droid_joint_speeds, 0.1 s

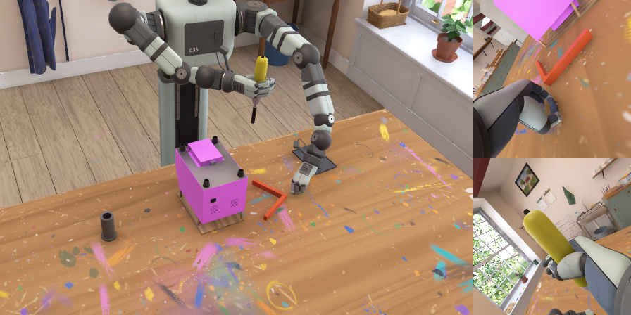R joints 128 22 36 103 -34 20 27, 567 63 425, 1 100 1, 100 -1 1, 0, tips 12 46 97, 17 38 103, 4 33 101, -10 36 101. L joints 90 16 13 53 -27 -21 -58, 623 177 -4, 3 -5 -100, -59 80 -6, 0, tips 15 -34 89, 16 -45 90, 5 -36 55, -8 -34 50. Torso joints 720. Base. Camera 1753 -579 1218, -71 32 -63, 37 93 7

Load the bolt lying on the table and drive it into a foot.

[0.10, -0.28, 0.26, -0.13, 0.29, 0.16, 0.32, 1.00, 0.000, 0.000, 0.000, 0.000, 0.000, 0.000, 0.000, 0.000, 0.000, 0.000, 0.000, 0.000, 0.00, 0.00, 0.00, 0.00, 0.00, 0.00, 0.00, 1.00, 0.000, 0.000, 0.000, 0.000, 0.000, 0.000, 0.000, 0.000, 0.000, 0.000, 0.000, 0.000, 0.000, 0.000, 0.000, 0.00]
